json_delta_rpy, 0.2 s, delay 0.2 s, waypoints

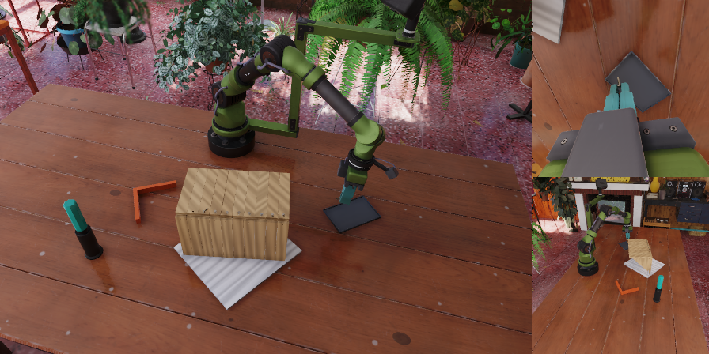R 255 427 97, 10 -10 -99, -99 -6 -10, 6. Camera 1028 377 887, -70 -17 -70, -25 97 2

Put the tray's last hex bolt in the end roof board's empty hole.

{"arm": {"position": {"x": 17.3, "y": -26.5, "z": 60.0}, "rotation": {"roll": -9.7, "pitch": -0.4, "yaw": 33.6}, "grip": 0.00}}
